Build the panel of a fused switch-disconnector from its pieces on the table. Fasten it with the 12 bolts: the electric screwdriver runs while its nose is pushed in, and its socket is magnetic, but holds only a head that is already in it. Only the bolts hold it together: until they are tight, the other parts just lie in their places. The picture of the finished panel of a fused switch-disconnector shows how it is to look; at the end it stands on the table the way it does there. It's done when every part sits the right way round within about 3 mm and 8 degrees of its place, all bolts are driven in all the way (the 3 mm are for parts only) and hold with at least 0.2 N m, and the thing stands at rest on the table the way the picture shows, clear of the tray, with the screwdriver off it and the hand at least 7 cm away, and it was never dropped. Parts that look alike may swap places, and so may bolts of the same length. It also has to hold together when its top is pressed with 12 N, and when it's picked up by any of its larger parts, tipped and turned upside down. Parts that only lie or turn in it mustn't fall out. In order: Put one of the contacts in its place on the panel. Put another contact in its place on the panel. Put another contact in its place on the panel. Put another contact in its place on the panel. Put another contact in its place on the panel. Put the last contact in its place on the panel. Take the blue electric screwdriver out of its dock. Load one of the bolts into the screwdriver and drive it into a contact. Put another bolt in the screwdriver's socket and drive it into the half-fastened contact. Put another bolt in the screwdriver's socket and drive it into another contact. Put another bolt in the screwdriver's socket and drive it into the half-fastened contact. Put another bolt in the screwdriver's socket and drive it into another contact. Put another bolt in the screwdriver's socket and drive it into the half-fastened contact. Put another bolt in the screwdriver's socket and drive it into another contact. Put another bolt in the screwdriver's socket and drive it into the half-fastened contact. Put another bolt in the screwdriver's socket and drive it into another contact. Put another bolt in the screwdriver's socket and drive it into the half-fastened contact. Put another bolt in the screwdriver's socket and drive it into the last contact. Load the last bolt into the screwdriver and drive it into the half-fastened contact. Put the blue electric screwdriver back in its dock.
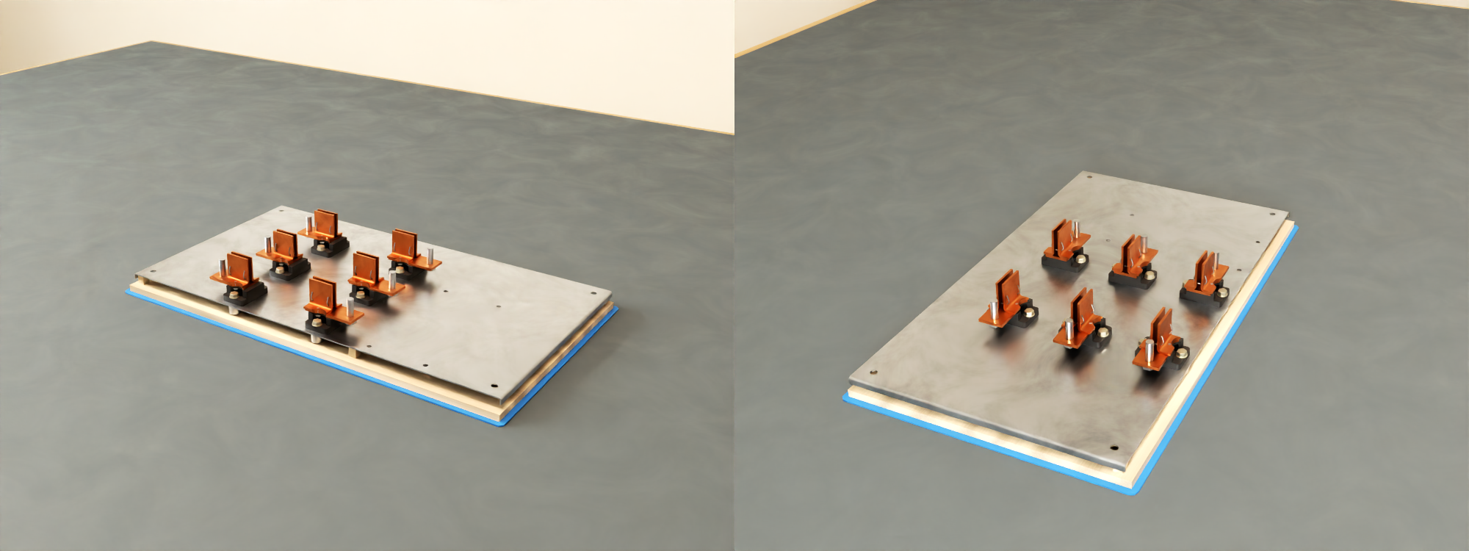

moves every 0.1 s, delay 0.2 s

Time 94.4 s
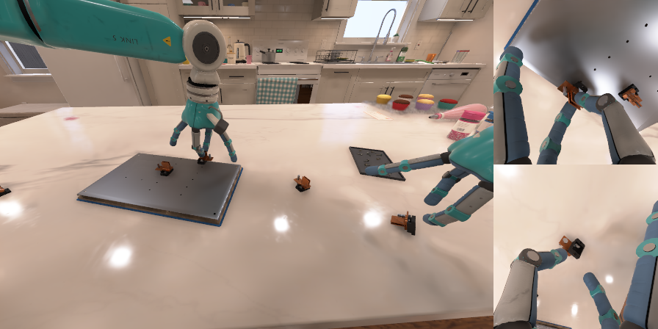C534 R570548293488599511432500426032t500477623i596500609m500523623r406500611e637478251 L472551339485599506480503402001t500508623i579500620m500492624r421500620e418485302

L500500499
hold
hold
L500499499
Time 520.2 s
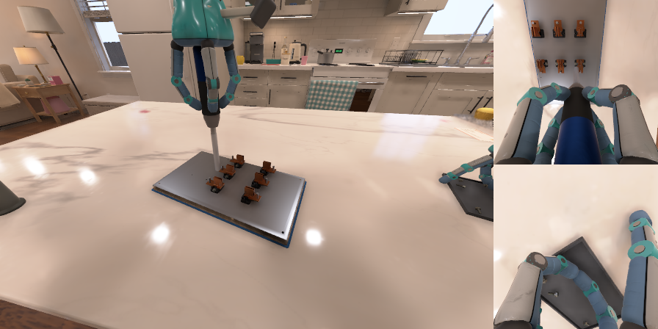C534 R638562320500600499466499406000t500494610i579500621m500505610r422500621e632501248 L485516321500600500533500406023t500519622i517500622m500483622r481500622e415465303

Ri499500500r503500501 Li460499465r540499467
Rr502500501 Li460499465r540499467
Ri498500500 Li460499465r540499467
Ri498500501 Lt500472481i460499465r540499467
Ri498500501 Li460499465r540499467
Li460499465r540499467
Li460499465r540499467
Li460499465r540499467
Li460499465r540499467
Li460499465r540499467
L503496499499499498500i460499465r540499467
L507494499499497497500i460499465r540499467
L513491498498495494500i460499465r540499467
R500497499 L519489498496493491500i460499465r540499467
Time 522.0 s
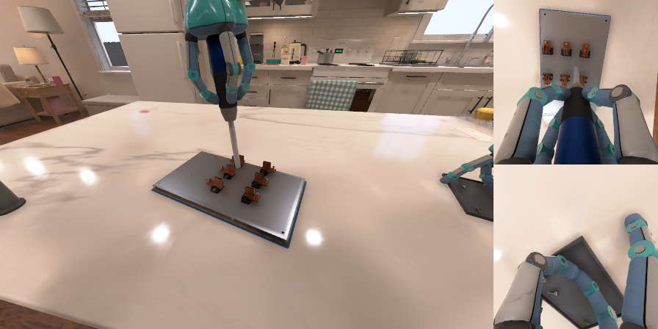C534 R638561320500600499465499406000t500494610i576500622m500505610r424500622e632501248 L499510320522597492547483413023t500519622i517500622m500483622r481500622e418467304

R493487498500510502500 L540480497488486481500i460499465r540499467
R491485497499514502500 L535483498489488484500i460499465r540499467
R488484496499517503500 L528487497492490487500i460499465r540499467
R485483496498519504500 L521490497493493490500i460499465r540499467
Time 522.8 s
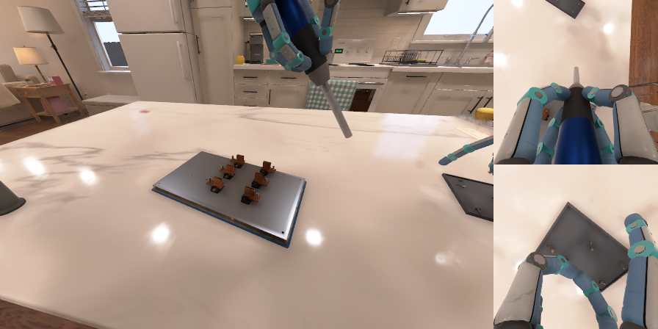C534 R629550318492600498431493428000t500494610i576500622m500505610r424500622e633500246 L523499318559579482555445437023t500519622i517500622m500483622r481500622e426474304

R472487493498509510500 Li460499465r540499467
R471489493500502511500 Li460499465r540499467
R471491492501495513500 Li460499465r540499467
R470494492503489514500 Li460499465r540499467
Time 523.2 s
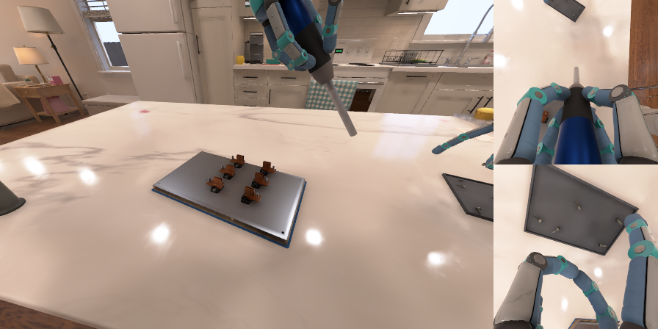C534 R617544316479598497421481442000t500494610i576500622m500505610r424500622e633503245 L524499318559579482555445437023t500519622i517500622m500483622r481500622e426474304

R469496492505485515500 Li460499465r540499467
R469496492507481515500 Li460499465r540499467
R469496492509479516500 Li460499465r540499467
R469497493510479516500 Li460499465r540499467
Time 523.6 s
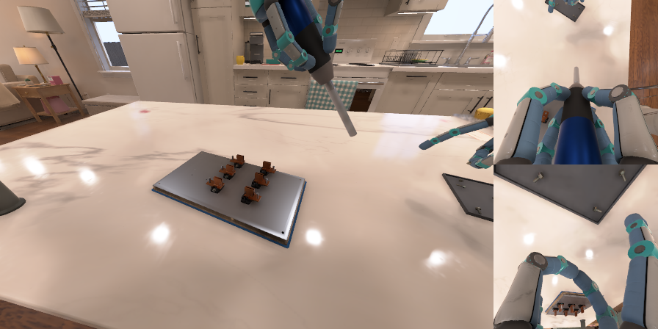C534 R602542312457590497441469425000t500494610i576500622m500505610r424500622e632507243 L524499318559579482555445437023t500519622i517500622m500483622r481500622e426474304

R469497493511480516500 L500497499i460499465r540499467
R468497492512481516500 Li460499465r540499467
R468497492512482515500 Li460499465r540499467
R468497492512483515500 Li460499465r540499467
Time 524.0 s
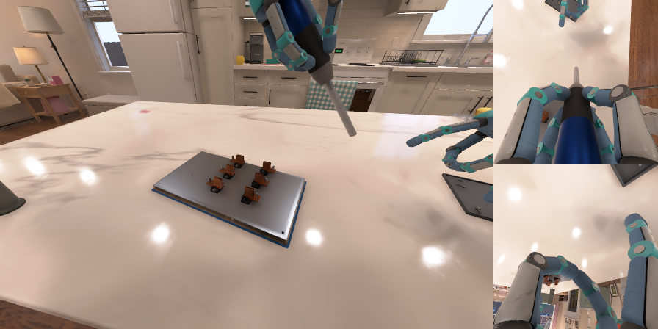C534 R589542310441580495470472409000t500494610i576500622m500505610r424500622e628513241 L524499318559579482555445437023t500519622i517500622m500483622r481500622e426474304

R468497493512485514500 Li460499465r540499467
R468497492511488513500 Li460499465r540499467
R469496492510490511500 Li460499465r540499467
R472495493508492508500 Li460499465r540499467
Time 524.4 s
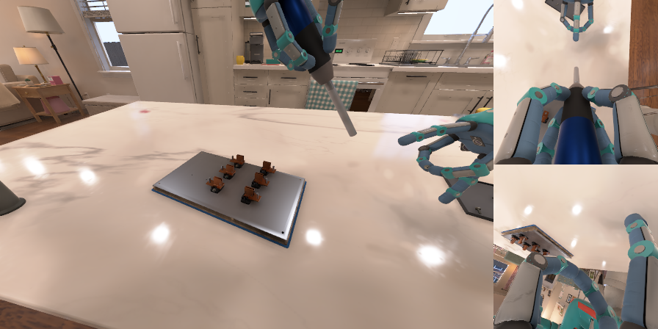C534 R575541307426567492498486401000t500494610i576500622m500505610r424500622e623520240 L524499318559579482555445437023t500519622i517500622m500483622r481500622e426474304

R473495494506494506500 Li460499465r540499467
R474494494505496505500 Li460499465r540499467
R476494494503497504500 Li460499465r540499467
R479494495502498502500 Li460499465r540499467
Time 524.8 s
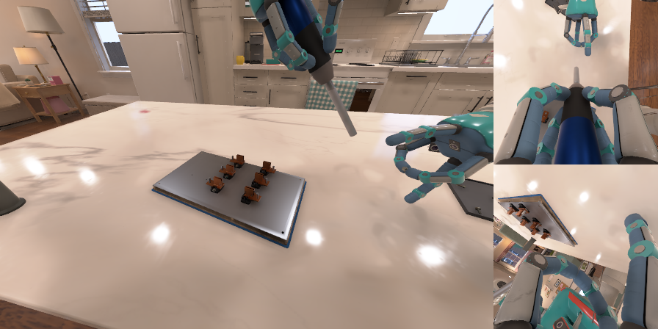C534 R562539304420559490510497401000t500494610i576500622m500505610r424500622e619525240 L524499318559579482555445437023t500519622i517500622m500483622r481500622e426474304

R483494496 L500498498i460499465r540499467
R487495497 L500498497i460499465r540499467
R490496497 L501500494i460499465r540499467
R494497498 L503501491i460499465r540499467
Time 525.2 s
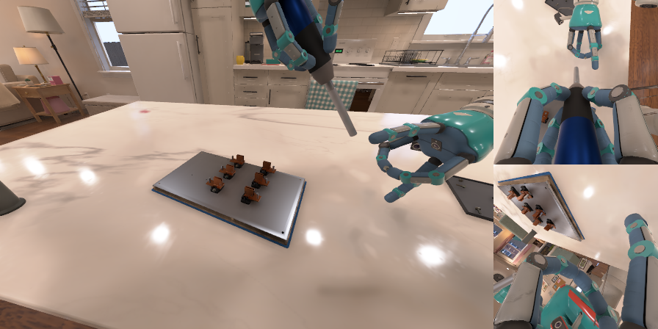C534 R554537303419558490512500401000t500494610i576500622m500505610r424500622e616527240 L524499318559579482555445437023t500519622i517500622m500483622r481500622e426474304

R497497498t500504497 L504502488i460499465r540499467
L504503486i460499464r540499466
R499498499 L504503486i460499464r540499466
L504502487i460499465r540499467
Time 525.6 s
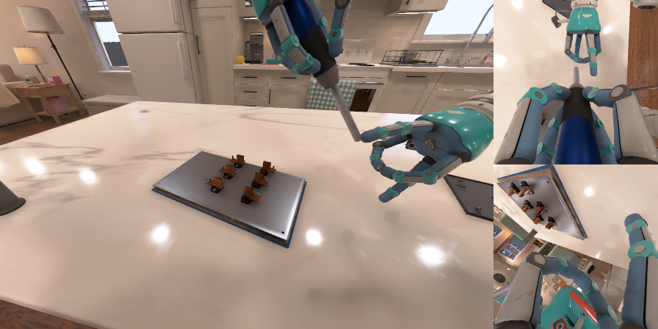C534 R552537302419557490512500401000t500494610i576500622m500505610r424500622e616527241 L525501314559579482555445437023t500519622i517500622m500483622r481500622e426476304

L503501490i460499465r540499467
L502500494i460499465r540498467
Li460499464r540498466
L500498498i460499464r540498466
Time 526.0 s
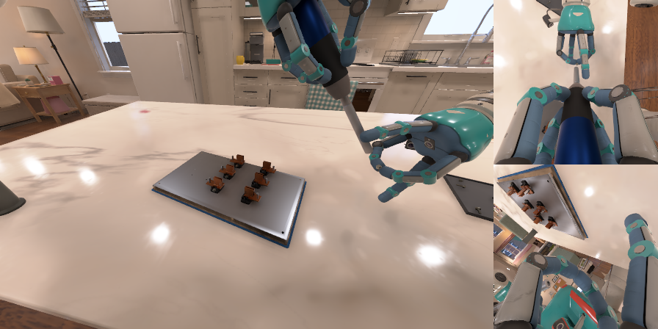C534 R552537302419557490512500401000t500494610i576500622m500505610r424500622e616527241 L527503309559579482555445437023t500519622i517500622m500483622r481500622e426476304

Li460499465r540498467
Li460499465r540498467
Li460498464r540498466
Li460498464r540498466
Li460498464r540498466
Li460498465r540498467
Li460498465r540498467
Li460498464r540498466
Li460498464r540498466
L500497498i460498464r540498466
Li460498464r540498466
Li460498464r540498466
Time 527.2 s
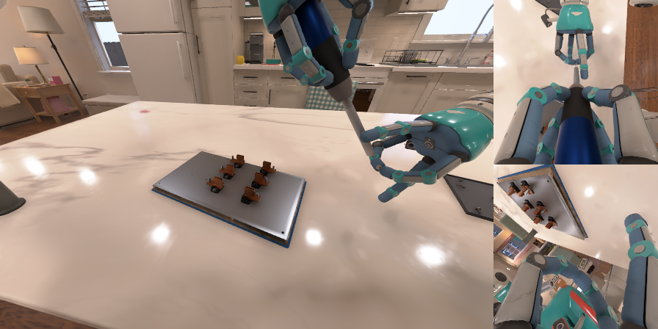C534 R552537302419557490512500401000t500494610i576500622m500505610r424500622e616527241 L527503309559579482555445437023t500519622i517500622m500483622r481500622e426477304

Li460498464r540498466
Li460498464r540498466
Li460498464r540498466
Li460498464r540498466
Li460498464r540498466
Li460498464r540498466
Li460498464r540498466
Li460498464r540498466
Li460498464r540498466
Li460498464r540498466
Li460498464r540498466
Li460498464r540498466
Li460498464r540498466
Li460498464r540498466
Li460498464r540498466
Li460498464r540498466
Li460498464r540498466
Li460498464r540498466
Li460498464r540498466
Li460498464r540498466
Li460498464r540498466
Li460498464r540498466
Li460498464m499539466r540498466
L501500499499498500500i460498464r540498466
L504504499497495501500i460498464r540498466
L506506498495493502500i460498464r540498466
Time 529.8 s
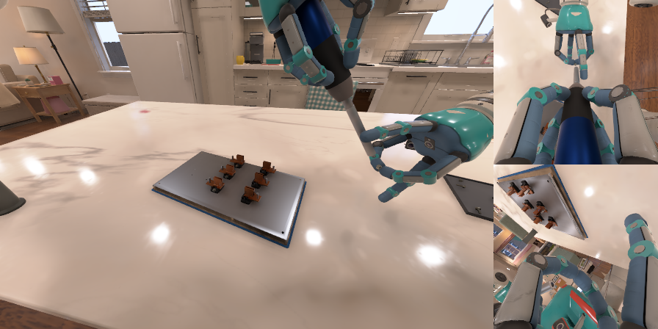C534 R552537302419557490512500401000t500494610i576500622m500505610r424500622e616527241 L527503309559579482555444438023t500519622i517500622m500483622r481500622e426477304

L507505498495493501500i460498464r540498466
L505503499495493501500i460498464r540498466
L503502499495493501500i460498464r540498466
L502500499495493502500i460498464r540498466
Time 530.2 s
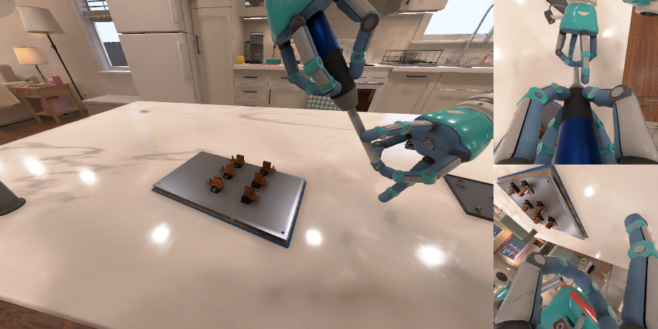C534 R552537302419557490512500401000t500494610i576500622m500505610r424500622e616527241 L530507309559579483563441450023t500519622i517500622m500483622r481500622e428478304

L502499499495493502500i460498464r540498466
L501499499497495501500i460498464r540498466
L501500498i460498464r540498466
Li460498464r540498466
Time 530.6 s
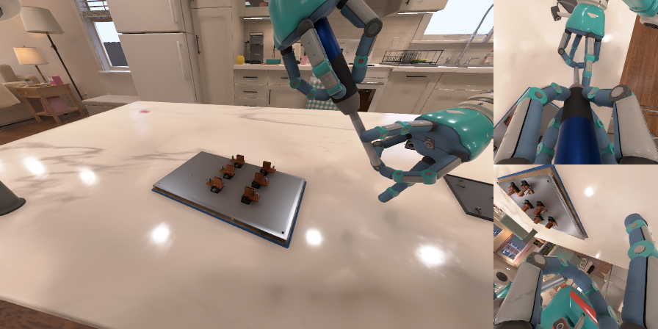C534 R552537302419557490512500401000t500494610i576500622m500505610r424500622e616527241 L531508309559579483568440458023t500519622i517500622m500483622r481500622e429478304

L501498498i460498464r540498466
Li460498464r540498466
L500498498i460498464r540498466
L500498498i460498464r540498466
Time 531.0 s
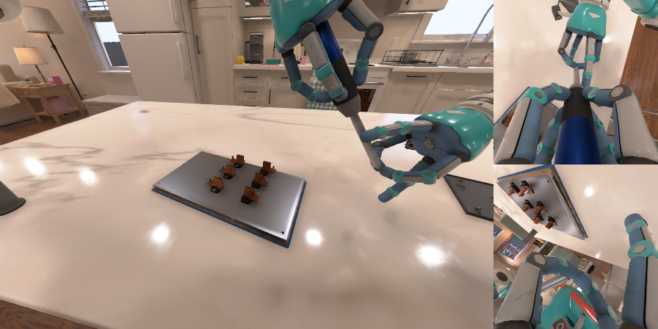C534 R552537302419557490512500401000t500494610i576500622m500505610r424500622e616527241 L531508308559579483568440459023t500519622i517500622m500483622r481500622e429478304

L500498498i460498464r540498466
L500498498i460498464r540498466
L500498497i460498464r540498466
Lt500472482i460498464m499539466r540498466
L501498499i460498464m499539466r540498466
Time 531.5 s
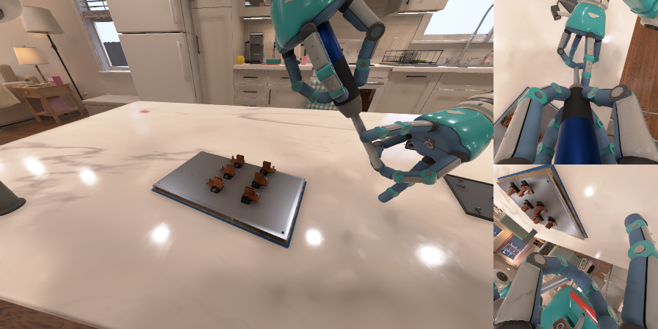C534 R552537302419557490512500401000t500494610i576500622m500505610r424500622e616527241 L531508308559579483568440459023t500519622i517500622m500483622r481500622e429478304

L501498499501502500500i460498464m499539466r540498466
L500499499503505499500i460498464m499539466r540498466
R500497499 L500499499500501500500i460498464m499539466r540498466
L500498500494493502500i460498464m499539466r540498466
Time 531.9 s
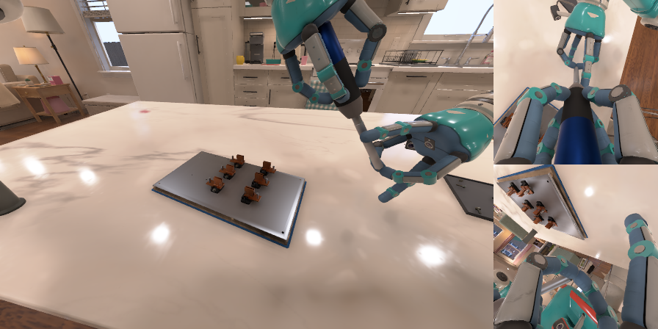C534 R552537302419557490512500401000t500494610i576500622m500505610r424500622e616527241 L531508308559579483567440455023t500519622i517500622m500483622r481500622e430479304

L501498500496495501500i460498464m499539466r540498466
L501499499504505499500i460498464m499539466r540498466
L500499499509512497500i460498464m499539466r540498466
Rm500492494 L500498500511515497500i460498464m499539466r540498466
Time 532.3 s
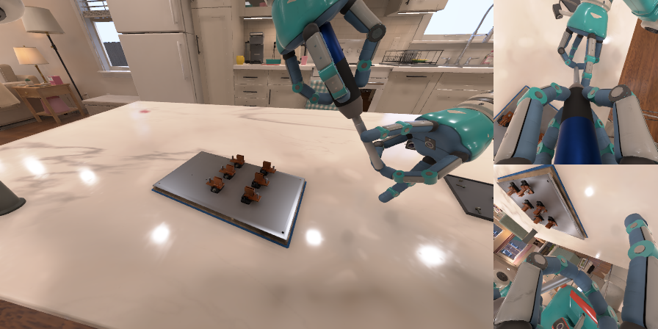C534 R552537302419557490512500401000t500494610i576500622m500506610r424500622e616527241 L531509308559579483568440458023t500519622i517500622m500483622r481500622e430479304

L500498500511515497500i460498464m499539466r540498466
L501498500511515497500i460498464m499539466r540498466
L500498499508511498500i460498464m499539466r540498466
L500498499504505499500i460498464m499539466r540498466
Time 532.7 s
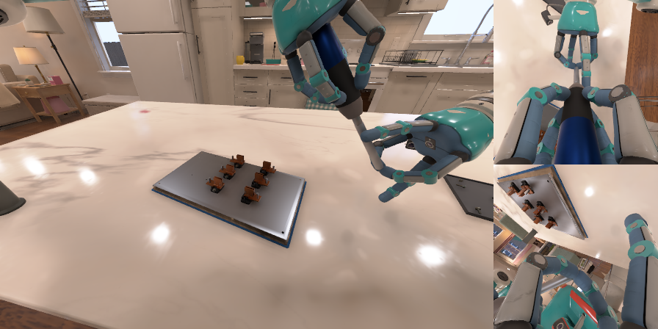C534 R552537302419557490512500401000t500494610i576500622m500506610r424500622e616527241 L532509308559579482555444438023t500519622i517500622m500483622r481500622e430479304

Li460498464m499539466r540498466
Li460498464m499539466r540498466
Li460498464m499539466r540498466
Li460498464m499539466r540498466
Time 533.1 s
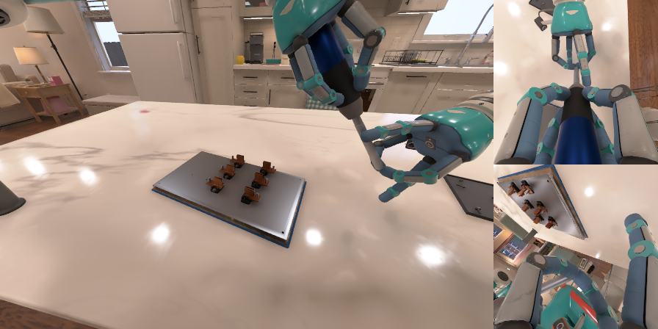C534 R552537302419557490512500401000t500494610i576500622m500506610r424500622e616527241 L532509308559579482549447431023t500519622i517500622m500483622r481500622e430479304

Li460498464m499539466r540498466
Li460498464m499539466r540498466
Li460498464m499539466r540498466
Li460498464m499539466r540498466
Li460498464m499539466r540498466
Li460498464m499539466r540498466
Li460498464m499539466r540498466
Li460498464m499539466r540498466
Li460498464m499539466r540498466
Li460498464m499539466r540498466
R499499499t500504497m500494495 Li460498464m499539466r540498466
Rt500501499m500498498 Li460498464m499539466r540498466
Rt500499500m500501500 Li460498464m499539466r540498466
R500498499t500498500m500502500 Li460498464m499539466r540498466
Rt500496500m500504500 Li460498464m499539466r540498466
Rt500495500m500504500 Li460498464m499539466r540498466
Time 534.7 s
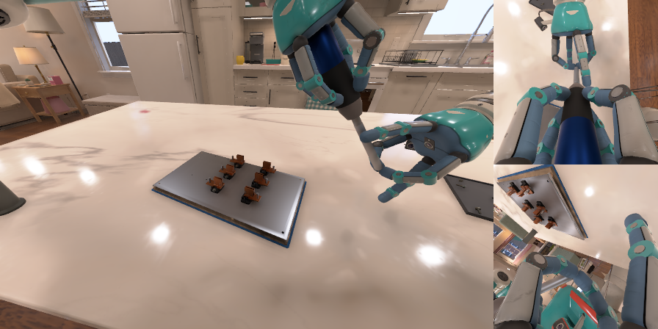C534 R552537302419557490512500401000t500493610i576500622m500507611r424500622e616527241 L532509308559579482549447431023t500519622i517500622m500483622r481500622e431479304

Rt500493500i509500495m500506500r491500495 Li460498464m499539466r540498466
Rt500496501i512500494r486500492 Li460498464m499539466r540498466
Ri512500493m500503501r485500490 Li460498464m499539466r540498466
Ri511500492 Li460498464m499539466r540498466
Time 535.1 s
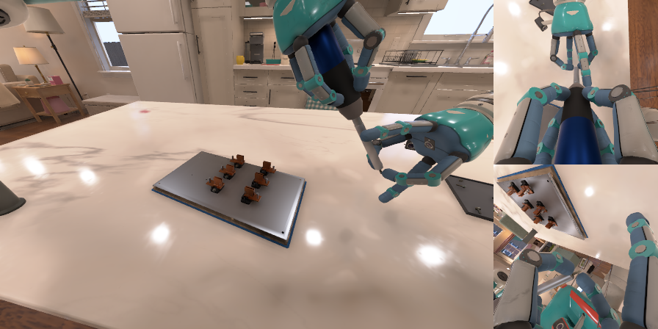C534 R552537302419557490512500401012t500487611i582500619m500512610r417500618e616527241 L532509308559579482549447431023t500519622i517500622m500483622r481500622e431479304

Ri508500493r493500494 Li460498464m499539466r540498466
Ri509500493r494500495 Li460498464m499539466r540498466
Ri508500493 Li460498464m499539466r540498466
R502496499i506500495 L499497499i460498464m499539466r540498466
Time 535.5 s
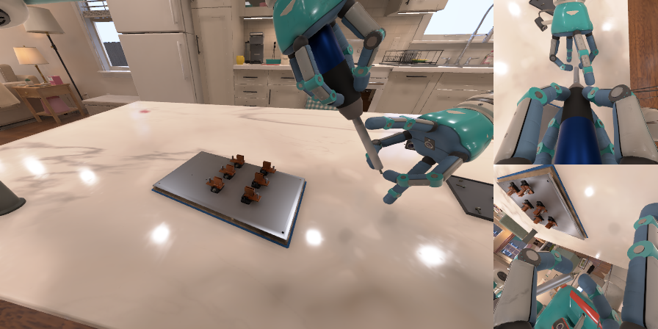C534 R552537302419557490512500401013t500486611i592500612m500513611r405500610e616527241 L532509308559579482549447431023t500519622i517500622m500483622r481500622e431479304

R506494498i503500497m500499500 Li460498464m499539466r540498466
R513490497t500501500i503500497 L497494500i460498464m499539466r540498466
R520487496i501500499 L494491501i460498464m499539466r540498466
R527488496 L490487507t500473482i460498464m499539466r540498466
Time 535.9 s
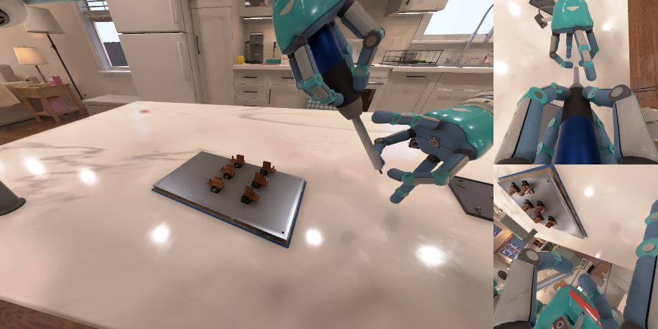C534 R554535302419557490512500401013t500487611i595500609m500513611r404500609e617526240 L531508308559579482549447431023t500519622i517500622m500483622r481500622e430479304

R533492496 L486485512501501502500i460498464m499539466r540498466
R536498497496503498500 L480488513505504507500i460498464m499539466r540498466
R535503497492507494500 L474494509508507512500i460498464m499539466r540498466
R532504497485514489500 L468501500511511517500i460498464m499539466r540498466
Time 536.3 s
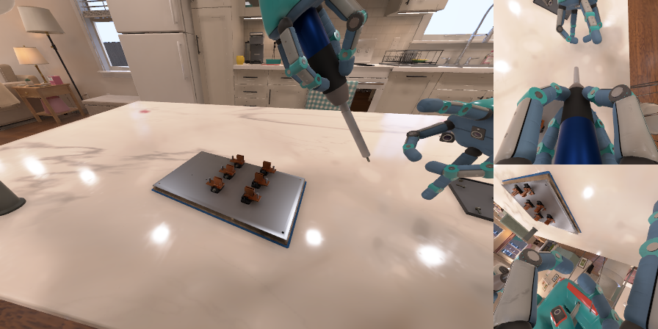C534 R568532300419558490510498401012t500487611i596500609m500512611r404500609e623522237 L525504313555582483550451428023t500519622i517500622m500483622r481500622e427475304

R529504497478520484500 L464506491513514522500i460498464m499539466r540498466
R526504497475526481500 L463511486514516525500i460498464m499539466r540498466
R524503498474530480500 L464513485512516525500i460498464m499539466r540498466
R524503498475534480500 L470515488509513521500i460498464m499539466r540498466
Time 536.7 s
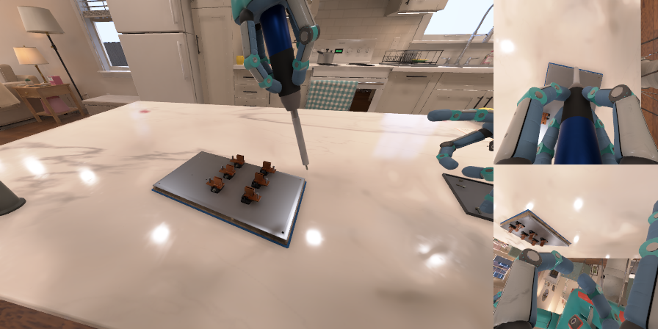C534 R581535300431572493479470407012t500487611i596500609m500512611r404500609e630515234 L510508311526596492544481413023t500519622i517500622m500483622r481500622e425466305

R524503499477536479500 L478516491506510516500i460498464m499539466r540498466
R523503499480537480500 L489515495503505509500i460498464m499539466r540498466
R523503499482538480500 L496512497501502503500i460498464m499539466r540498466
R522504498485538482500e506491499 L500507498i460498464m499539466r540498466
